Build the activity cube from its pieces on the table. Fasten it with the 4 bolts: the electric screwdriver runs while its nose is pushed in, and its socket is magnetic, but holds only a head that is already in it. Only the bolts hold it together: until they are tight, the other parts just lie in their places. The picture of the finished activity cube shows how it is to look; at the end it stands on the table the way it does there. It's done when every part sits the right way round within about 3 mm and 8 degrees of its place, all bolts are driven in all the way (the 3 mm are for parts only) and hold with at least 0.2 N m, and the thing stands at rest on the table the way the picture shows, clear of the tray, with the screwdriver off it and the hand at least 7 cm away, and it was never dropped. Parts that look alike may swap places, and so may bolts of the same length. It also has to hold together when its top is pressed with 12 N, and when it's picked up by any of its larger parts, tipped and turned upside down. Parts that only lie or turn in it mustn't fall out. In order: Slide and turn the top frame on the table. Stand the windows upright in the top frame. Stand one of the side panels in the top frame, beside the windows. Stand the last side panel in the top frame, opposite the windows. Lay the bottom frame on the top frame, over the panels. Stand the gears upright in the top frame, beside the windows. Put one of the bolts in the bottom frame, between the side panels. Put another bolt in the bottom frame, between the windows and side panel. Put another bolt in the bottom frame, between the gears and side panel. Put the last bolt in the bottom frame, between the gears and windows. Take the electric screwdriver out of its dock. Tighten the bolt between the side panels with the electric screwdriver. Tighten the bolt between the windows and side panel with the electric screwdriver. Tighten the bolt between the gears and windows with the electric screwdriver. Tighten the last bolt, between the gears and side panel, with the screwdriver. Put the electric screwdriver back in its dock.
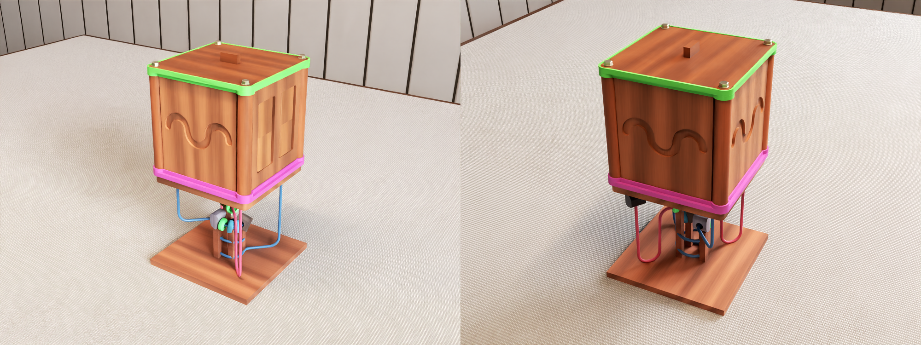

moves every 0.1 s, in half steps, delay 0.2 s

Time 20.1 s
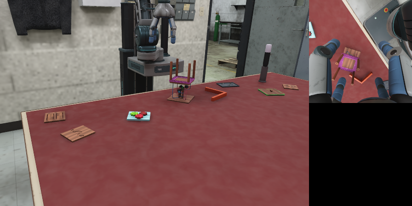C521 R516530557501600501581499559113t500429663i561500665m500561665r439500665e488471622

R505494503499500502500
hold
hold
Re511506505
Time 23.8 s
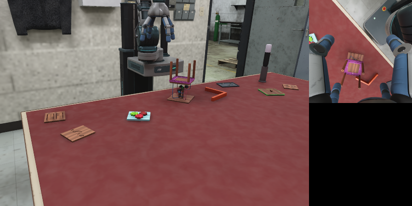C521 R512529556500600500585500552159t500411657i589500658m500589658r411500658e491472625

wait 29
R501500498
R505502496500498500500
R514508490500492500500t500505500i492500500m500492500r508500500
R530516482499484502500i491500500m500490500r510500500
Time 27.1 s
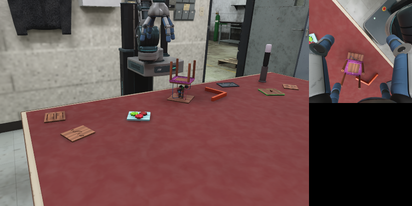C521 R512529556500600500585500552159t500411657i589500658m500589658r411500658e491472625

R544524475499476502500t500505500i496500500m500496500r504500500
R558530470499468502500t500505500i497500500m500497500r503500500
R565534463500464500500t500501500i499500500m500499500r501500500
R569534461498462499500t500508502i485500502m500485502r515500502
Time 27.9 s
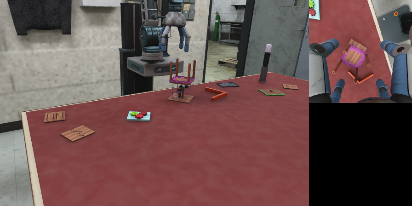C521 R532540545499600500559500580122t500427659i568500660m500567660r433500660e498467607

R532558483498482499500
R517568490
R505574496498498499500
R500576500
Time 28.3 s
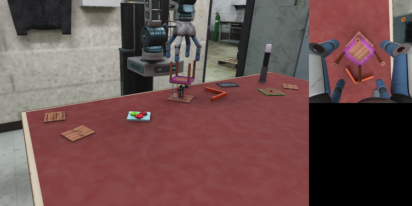C521 R542551539499600500543500590134t500422658i576500659m500576659r424500659e505466597

R500572500
R500564500498500499500
R499554502
R499542502
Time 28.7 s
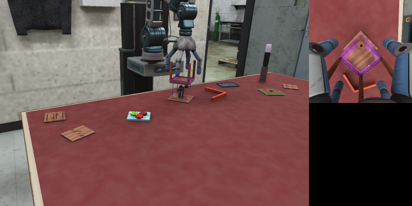C521 R543565538499600500542501591139t500421657i579500658m500579658r421500658e509466591

R500528500
R500516500
R499508502
hold
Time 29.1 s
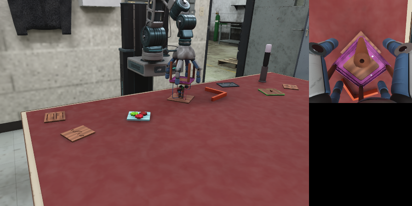C521 R543576538499600499541501591139t500421657i579500658m500579658r421500658e512467586

hold
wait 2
Rt500506500i495500500m500495500r505500500
Rt500512500i489500500m500489500r511500500
Rt500512500i489500500m500489500r511500500
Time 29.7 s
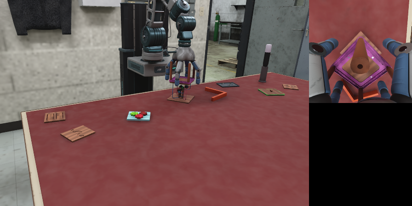C521 R543577538500600499541501591139t500421657i579500658m500579658r421500658e512467586

Rt500512500i489500500m500489500r511500500
Rt500512500i489500500m500489500r511500500
Rt500505500i489500500m500489500r511500500
Rt500505500i496500500m500496500r504500500
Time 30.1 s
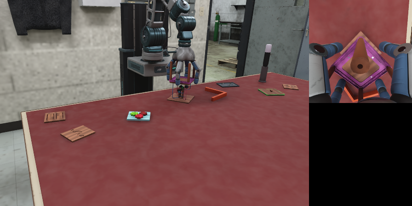C521 R543577538500600499541501591114t500435657i568500658m500568658r432500658e512467586

Rt500499500i500500499m500501500r504500500
Rt500504500i495500500m500495500r505500500
Rt500508499i488500499m500488499r512500499
R500500500t500512499i482500499m500482498r517500498
Ri483500498
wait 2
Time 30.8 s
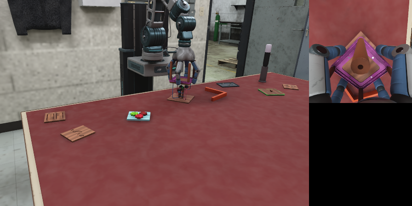C521 R543577538499600499542501591099t500442657i559500658m500560658r441500658e512467586

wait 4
R500496500
R500494500
R501490498500506500500
R501488498500512500500
R502490497500524500500
R505494493500536500500
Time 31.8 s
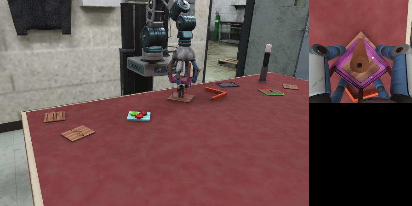C521 R543576538499600499543501590099t500442657i559500658m500560658r441500658e512467587

R504496491500542500500
R507498490500546500500
R508498489500548500500
R510498485500548500500
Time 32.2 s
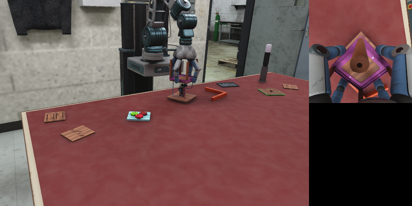C521 R543575537499600499563501578099t500442657i559500658m500560658r441500658e513467587

R510498482500548500500
R509500484500550500500
R510500482498548499500
R510498482498548499500
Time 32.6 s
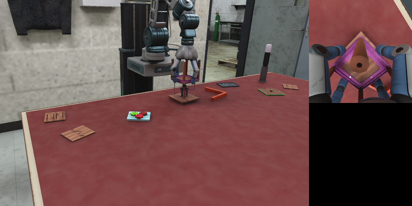C521 R545575534499600499587501550099t500442657i559500658m500560658r441500658e517467585

R513498482500548500500
R514498480500548500500
R513498478498548499500
R512500479498548499500
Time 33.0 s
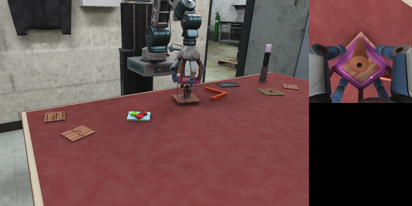C521 R547575530499600499599501515099t500442657i559500658m500560658r441500658e520468582

R512500479500548500500
R511500481500548500500
R511498481500548500500
R513498482498548499500
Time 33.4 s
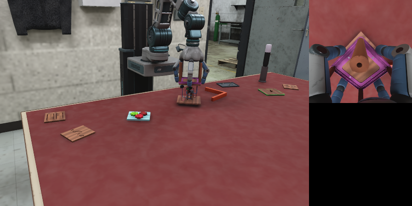C521 R550575526499600499599500483099t500442657i559500658m500560658r441500658e524469579

R510500482498548499500
R509500484500548500500
R508500486501550498500
R508498486500550500500
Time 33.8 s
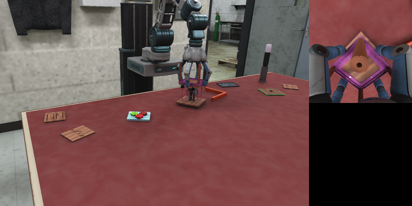C521 R553575521499600499584500445099t500442657i559500658m500560658r441500658e527470576

R506498487500548500500
R505498489498546499500
R504500491498540499500
R505502493500530500500
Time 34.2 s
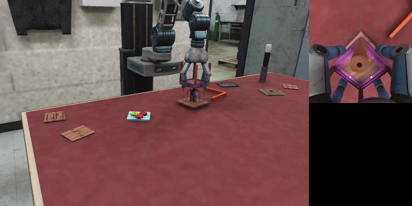C521 R554575518499600500558500418099t500442657i559500658m500560658r441500658e530471574

R502506497500518500500
R501510498500508500500
R500508500
R500504500
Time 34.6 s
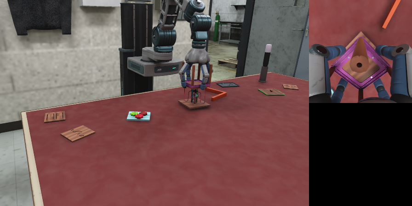C521 R555576517500600499537500407099t500442657i559500658m500560658r441500658e532472573

R499502502500500500500
hold
R500500500
hold
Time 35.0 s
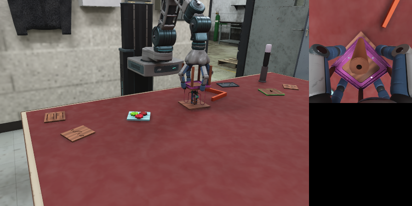C521 R555577517500600500536500407099t500442657i559500657m500560658r441500658e532472573

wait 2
R500502500t500507499i490500499m500489499r511500499
Rt500502500i498500500m500498500r502500500
Rt500498500i501500500m500502500r498500500
Rt500496500i503500500m500503500r496500500
Rt500493500i506500500m500506500r494500500
Rt500483500i518500500m500518500r483500500
Ri515500500r486500500
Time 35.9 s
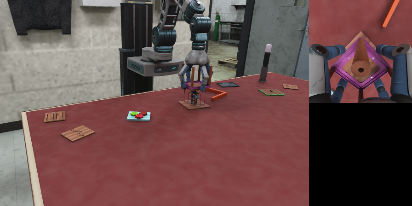C521 R555577516500600500536500407104t500440657i561500657m500563658r439500658e532473572

Rm500509500
Ri503500500
Rm500499500
hold
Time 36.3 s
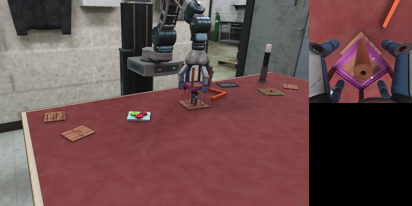C521 R555577517500600500536500407136t500424657i576500658m500578658r424500658e532473572

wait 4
R500498500
R500490500
R500478500
R500458500
R500438500
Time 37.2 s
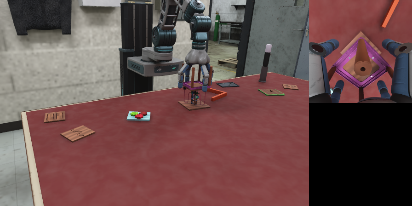C521 R555577516500600499536500407135t500423657i577500658m500578658r424500658e532472573

R500424500
R500418500
R500420500
R500428500
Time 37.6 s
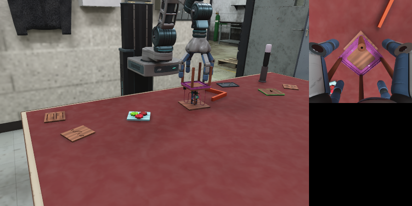C521 R555562517500600499536499407135t500423657i577500658m500578658r424500658e530470578

R500448500
R500468500
R500484500
hold
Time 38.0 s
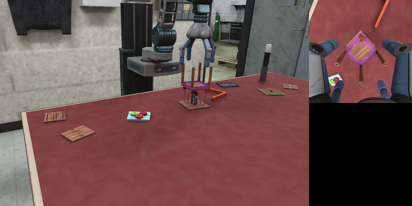C521 R555549517500600499536499407135t500423657i577500658m500578658r424500658e528468582

hold
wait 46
R500498500
R500488500e503488500
R500472500e503472500
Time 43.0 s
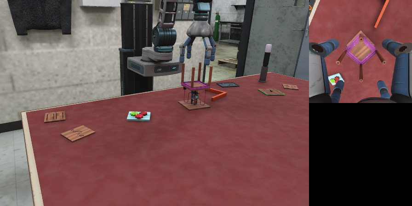C521 R555547517500600500536500407135t500423657i577500658m500578658r424500658e528468582

R500456500e503456500
R500450500e501448498
R500450500e501446498
R500456500e501452498
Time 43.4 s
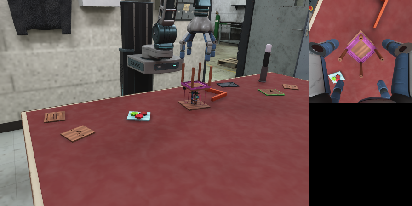C521 R555542517500600500536500407135t500423657i577500658m500578658r424500658e528463582

R500470500e501464498
hold
R500498500
hold
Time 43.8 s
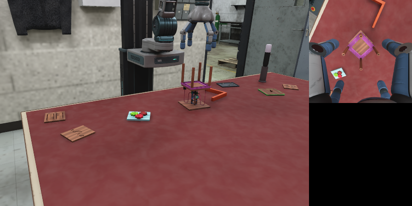C521 R555532517500600500536500407135t500423657i577500658m500578658r424500658e528454582

hold
hold
hold
R498500499500502500500 B506500494
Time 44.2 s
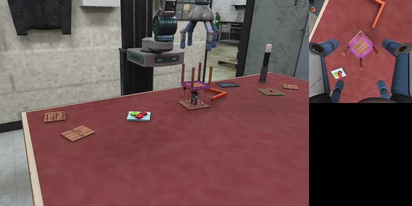C521 R555532517500600500536500407135t500423657i577500658m500578658r424500658e528454582

R485500494500504500500 B518500482
R467502481500508500500 B533499466
R451504475502510501500 B545498454
R448502480503510500500 B552497448
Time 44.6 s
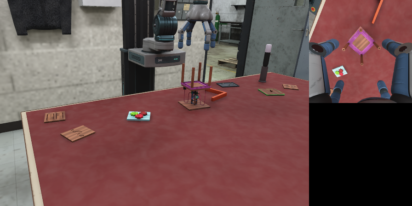C521 R553532512500600499533499405135t500423657i577500658m500578658r424500658e528454579

R461500490501508498500 B553497448
R481500496 B548498453
R503498502 B539498462
R525498506499496502500 B526499474
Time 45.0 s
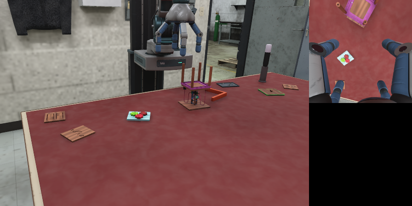C521 R530532483500600500511500401135t500423657i577500658m500578658r424500658e522454554

R541498507499490502500 B511500491
R556498510500488500500
R551496511500490500500
R528500502
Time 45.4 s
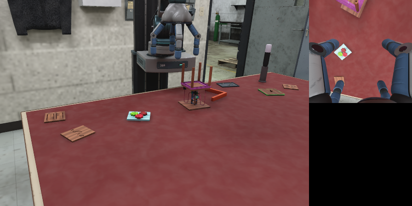C521 R527533471500600500506500400135t500423657i577500658m500578658r424500658e521454541

R508500499500498500500
hold
hold
hold
